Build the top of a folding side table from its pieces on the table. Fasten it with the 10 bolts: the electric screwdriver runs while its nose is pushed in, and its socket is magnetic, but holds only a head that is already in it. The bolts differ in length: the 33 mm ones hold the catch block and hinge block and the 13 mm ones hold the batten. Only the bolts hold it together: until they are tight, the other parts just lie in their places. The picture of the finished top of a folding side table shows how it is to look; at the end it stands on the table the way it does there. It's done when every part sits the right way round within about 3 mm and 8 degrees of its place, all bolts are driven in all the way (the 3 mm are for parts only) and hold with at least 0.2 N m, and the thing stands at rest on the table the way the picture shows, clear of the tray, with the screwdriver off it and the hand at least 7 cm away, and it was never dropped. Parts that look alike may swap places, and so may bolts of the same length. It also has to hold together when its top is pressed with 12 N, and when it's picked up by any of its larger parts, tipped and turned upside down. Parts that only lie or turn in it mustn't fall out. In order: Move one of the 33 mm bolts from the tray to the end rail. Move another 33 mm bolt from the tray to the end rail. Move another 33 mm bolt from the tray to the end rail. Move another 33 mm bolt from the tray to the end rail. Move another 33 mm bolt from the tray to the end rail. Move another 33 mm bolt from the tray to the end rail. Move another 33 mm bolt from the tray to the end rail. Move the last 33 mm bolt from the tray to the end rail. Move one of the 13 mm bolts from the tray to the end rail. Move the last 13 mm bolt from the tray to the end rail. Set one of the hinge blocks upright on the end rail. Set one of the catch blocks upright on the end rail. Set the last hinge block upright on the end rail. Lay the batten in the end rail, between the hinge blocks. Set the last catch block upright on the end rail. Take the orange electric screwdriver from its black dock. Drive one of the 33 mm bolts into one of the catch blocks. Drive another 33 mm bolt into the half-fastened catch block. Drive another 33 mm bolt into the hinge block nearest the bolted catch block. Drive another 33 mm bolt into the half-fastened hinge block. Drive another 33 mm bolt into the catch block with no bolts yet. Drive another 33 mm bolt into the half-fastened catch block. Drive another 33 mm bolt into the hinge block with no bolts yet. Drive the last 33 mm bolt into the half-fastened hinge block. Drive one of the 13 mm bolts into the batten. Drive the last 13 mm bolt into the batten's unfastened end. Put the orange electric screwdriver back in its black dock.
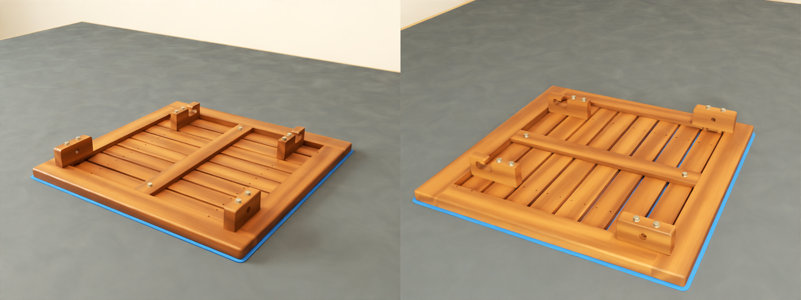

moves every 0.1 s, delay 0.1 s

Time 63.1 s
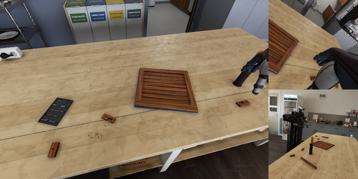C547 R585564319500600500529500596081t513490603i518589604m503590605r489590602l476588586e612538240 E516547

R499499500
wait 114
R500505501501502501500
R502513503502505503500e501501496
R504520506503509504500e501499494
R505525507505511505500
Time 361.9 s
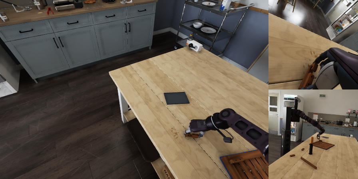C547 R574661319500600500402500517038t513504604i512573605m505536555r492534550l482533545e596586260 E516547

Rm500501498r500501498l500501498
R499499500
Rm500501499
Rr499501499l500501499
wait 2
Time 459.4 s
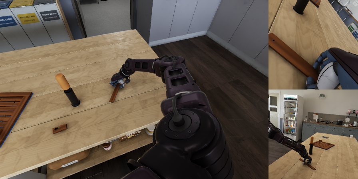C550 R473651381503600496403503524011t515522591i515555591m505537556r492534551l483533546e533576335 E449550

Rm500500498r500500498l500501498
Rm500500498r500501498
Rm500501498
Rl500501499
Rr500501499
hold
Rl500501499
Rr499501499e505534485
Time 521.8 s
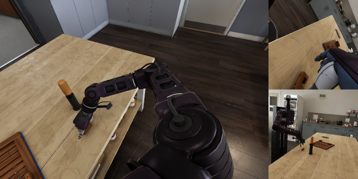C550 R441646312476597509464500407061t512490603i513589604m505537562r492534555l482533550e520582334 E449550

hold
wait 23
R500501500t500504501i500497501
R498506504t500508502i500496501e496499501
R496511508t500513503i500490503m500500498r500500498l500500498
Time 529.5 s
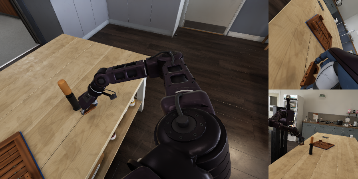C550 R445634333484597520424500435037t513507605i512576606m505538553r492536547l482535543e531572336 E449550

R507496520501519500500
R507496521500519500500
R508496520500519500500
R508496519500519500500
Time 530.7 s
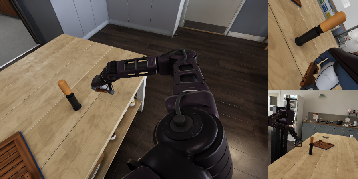C550 R456631360504597525401500515037t513507605i512576606m505538553r492536547l482535543e540570335 E449550

R508503519500519499500
R507503520500519500500
R507502520501519500500
R508503520501519500500
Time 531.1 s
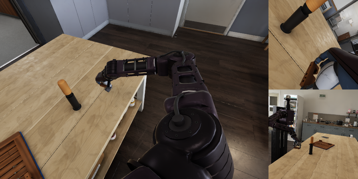C550 R460632370512597523411501545037t513507605i512576606m505538553r492536547l482535543e538572335 E449550

R508503520500519500500
R508503521500519500500e491502502
R508503521501519499500
R507502521501519499500
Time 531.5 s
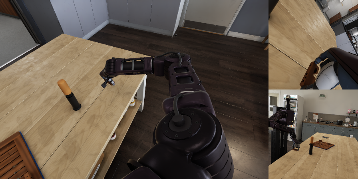C550 R463634378517597519425501566037t513507605i512576606m505538553r492536547l482535543e536573335 E449550

R507502520500519500500
R507503520500519500500
R507506519501518500500
R506514517501515500500
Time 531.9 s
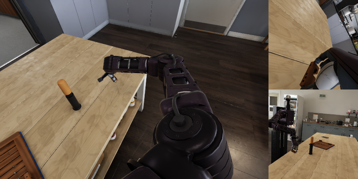C550 R467635387522597513446501584037t513507605i512576606m505538553r492536547l482535543e531575335 E449550

R505523513501512499500
R503528506501507499500
R501529501
R500526499
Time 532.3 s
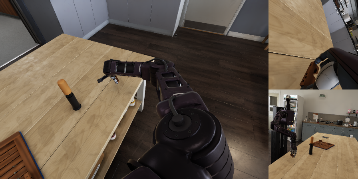C550 R469645392525596510459501591037t513507605i512576606m505538553r492536547l482535543e524580334 E449550

R500518499
R501509499
hold
hold
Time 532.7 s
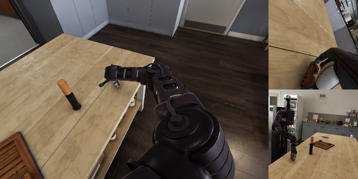C550 R469652392525596510459501591037t513507605i512576606m505538553r492536547l482535543e521584333 E449550

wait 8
R500500498
R500503497
R500505497499500500500
R500505498
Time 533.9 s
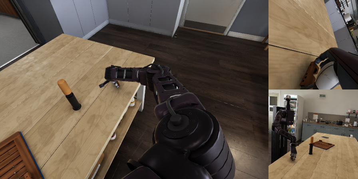C550 R469653391524596510459501591037t513507605i512576606m505538553r492536547l482535543e521584333 E449550

R500504499
R500503499
R500502498
R500501498
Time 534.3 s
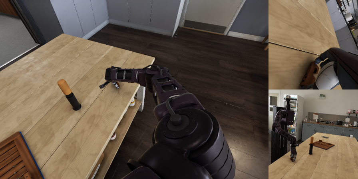C550 R469655391524597509459501591037t513507605i512576606m505538553r492536547l482535543e520585332 E449550

R501501499t500508500i501492501
Rt500502500i501498500
Rt500498500i500501500
R500500499t500496500i500503500
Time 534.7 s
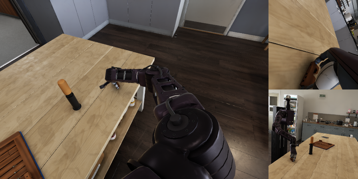C550 R469655391524597510459501591038t513506605i512577606m505538553r492536547l482535543e520585332 E449550

Rt500492500i500507499m500500501r500500501l500500501
Rt500488499i501511498m500499504l500500502
Ri501511497m500499506r500498505l500499502
Ri501505499m500499506r500499503l501498504
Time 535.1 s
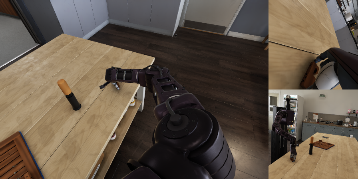C550 R469655391524597509459501591053t513496604i512587605m505537556r492536548l482535544e521585332 E449550

Rt500498500i500498501m500500505r500498504l500499503
Ri500497501r500499503l500500503
Rl500500502
Rm500500501r500500502l501499502
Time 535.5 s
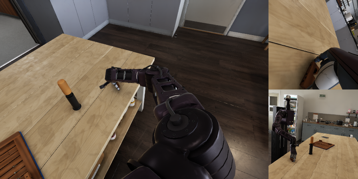C550 R469655391524596509459502591056t513492604i513586605m505537562r492533553l482533548e521585332 E449550

hold
Rl500500501
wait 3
R500496499
R500491498
R499488499
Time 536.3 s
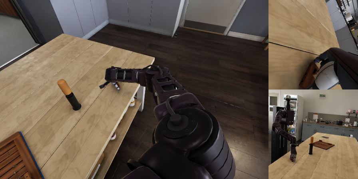C550 R469654391525596509459502591056t513492604i513585605m505537562r492533555l482533550e521585332 E449550

R499487499
R499491499e501493503
hold
hold
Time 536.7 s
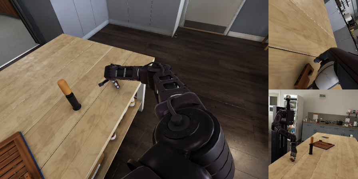C550 R469651391524597510459501591056t513492604i513585605m505537562r492533555l482533550e522583333 E449550

R500499499
hold
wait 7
R500498499e504506502
hold
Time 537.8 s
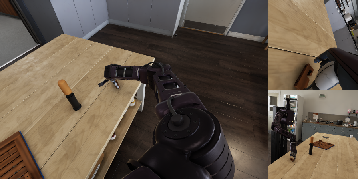C550 R469650391524596509459501591056t513492604i513585605m505537562r492533555l482533550e522582333 E449550

Re506510504
R499498499e506511504
Re507513505
Re506511504
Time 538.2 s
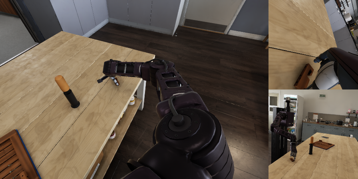C550 R468642391524597510459501591056t513492604i513585605m505537562r492533555l482533550e524579334 E449550

Re505512503
Re505512503
Re504512503
R500499499e504511502
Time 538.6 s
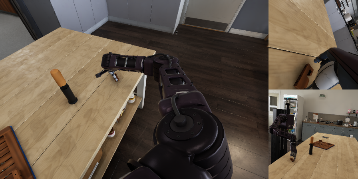C550 R469633391524596510459501591056t513492604i513585605m505537562r492533555l482533550e527574336 E449550

hold
R500500499e502508502
hold
hold
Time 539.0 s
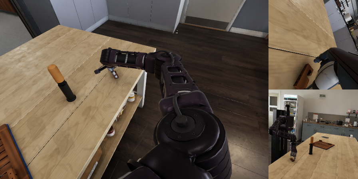C550 R469627391524596509459501591056t513492604i513585605m505537562r492533555l482533550e528573337 E449550

Re501503501
hold
hold
hold
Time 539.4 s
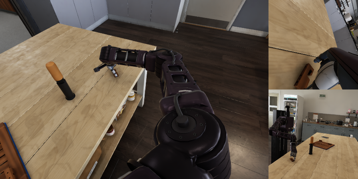C550 R469625391524596510459501591056t513492604i513585605m505537562r492533555l482533550e528572337 E449550

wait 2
R500498499
R501492500499500502500
R503486501498500505500
R506489501496500509500
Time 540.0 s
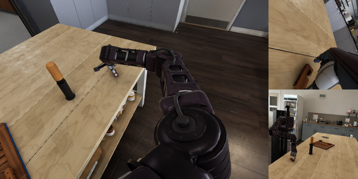C550 R469624391523597509459502591056t513492604i513585605m505537562r492533555l482533550e529571337 E449550

R507494502495500513500
R509498503494500515500
R509498504493500515500
R509497504493501516500
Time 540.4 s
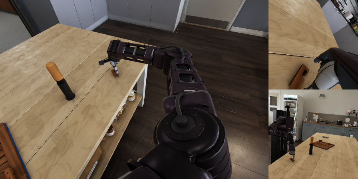C550 R471622392507600502459501591056t513492604i513585605m505537562r492533555l482533550e536569336 E449550

R510498503493501516500
R510499503493500517500
R509499503493500517500
R509499504493500516500
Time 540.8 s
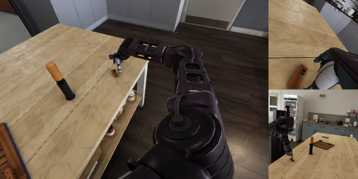C550 R474621394483598491459501591056t513492604i513585605m505537562r492533555l482533550e544568334 E449550

R509500503493500516500t500501500
R509501503493500516500
R509501503493501516500i500501500
R509501503493501516500
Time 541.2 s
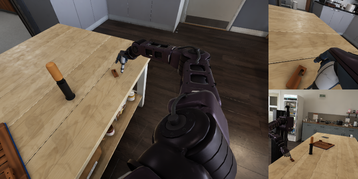C550 R478621395460590481459501591055t513493604i513585605m505537562r492533555l482533550e548568333 E449550

R509501503493500516500
R508501503493500516500
R507502503494500516500t500501500i500499500
R505503502494500514500
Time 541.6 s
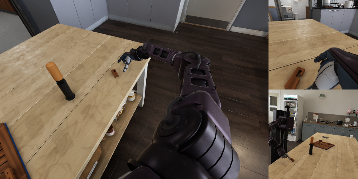C550 R481621397441576473459501591055t513493604i513585605m505537562r492533555l482533550e549573331 E449550

R502505499495500511500
R495507496497500507500
R490509495
R493506496500500501500
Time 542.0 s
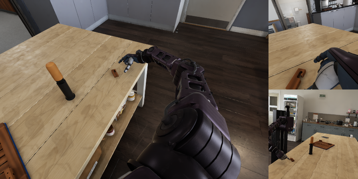C550 R481623397429563468459500591053t513494604i513584605m505537562r492533555l482533550e546579330 E449550

R497502498
hold
hold
hold
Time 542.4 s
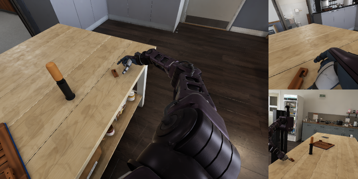C550 R479625396428562468459500591053t513494604i513584605m505537562r492533555l482533550e544581330 E449550

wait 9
R496501497
R490505494500501501500
R487509493
R487510493
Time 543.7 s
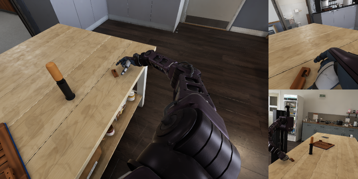C550 R477627395428561468460500592053t513494604i513584605m505537562r492533555l482533550e544581329 E449550

R489508494
R492505495
R494503496
R496502497
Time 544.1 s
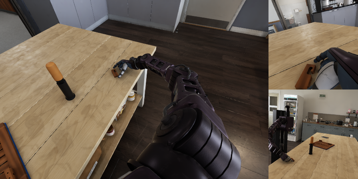C550 R473630393428561469460500592053t513494604i513584605m505537562r492533555l482533550e542584329 E449550

R497502498e498498502
hold
hold
Rt500501500i500499500
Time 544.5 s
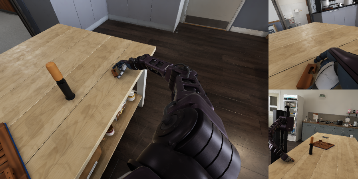C550 R472630393428562469460499592053t513494604i513584605m505537562r492533555l482533550e542583330 E449550

Rt500506500i500494500
Rt500506500
Rt500504501i500497501
Rt500509501i500491501m500500499r500501499l500500499
Rt500501500i500499500m499500500r500500501l500500501
Rt500498499i500503499m500500501r500500501l500500501
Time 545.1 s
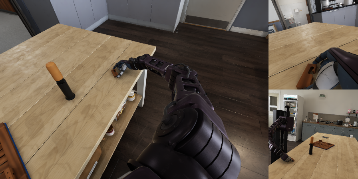C550 R472630393428562469460499592040t513503605i513575606m505537562r492534555l482533549e542583330 E449550

Rt500501500i499500500m500500501
Rt500510500i500491500m500500498r500500498l500500498
Rt501516500i501484500
Rm500500497r500500497
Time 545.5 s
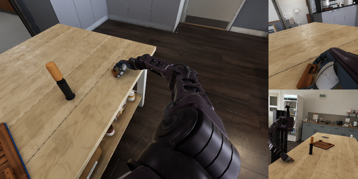C550 R472630393428562469460499592038t513504605i513574606m505537561r492534554l482533549e542583329 E449550

Rt501516499i501486499m500500497l501500498
Rr500500498
Rt500515499i500485499m500500497r500500498l500500498
Rr500500498l500500498
Ri501485500m500500497r500500498l500500498
Rr500500498l500500498
